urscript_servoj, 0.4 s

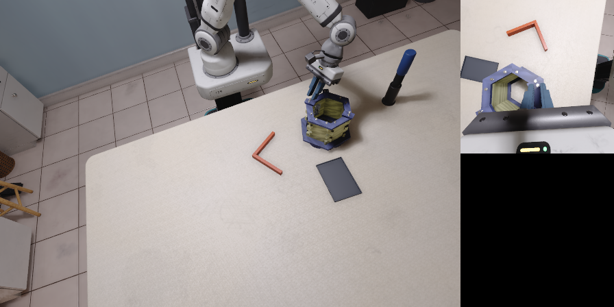R joints -45 24 107 -24 62 130, 442 267 165, 13 -38 -91, -94 -33 1, 12. Torso joints 427. Base. Camera 1062 -42 937, -53 -2 -85, 23 96 -17
servoj([-0.7845, 0.4236, 1.8697, -0.4223, 1.0885, 2.2611])
rq_move(227)
set_torso([0.427])
set_base([0.000, 0.000, 0.0000])

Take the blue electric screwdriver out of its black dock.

servoj([-0.7848, 0.4184, 1.8634, -0.4196, 1.0996, 2.2558])
rq_move(226)
set_torso([0.475])
set_base([0.000, 0.000, 0.0003])
